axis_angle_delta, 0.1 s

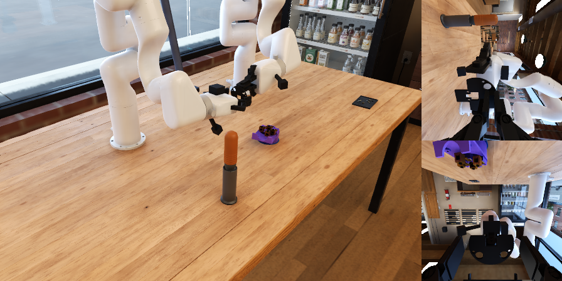R 367 -100 195, 0 99 -11, -100 0 0, 86. L 368 -62 222, -3 -99 -10, 0 -10 99, 7. Camera 1011 -902 645, -59 62 -51, 73 69 0

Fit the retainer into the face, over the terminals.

right position: 0.0 -0.5 0.1; rotation: -0.98 -0.09 -0.17 0.1
left position: 0.0 0.0 0.0; rotation: 0.34 0.53 0.78 0.1; gripper: 0.0
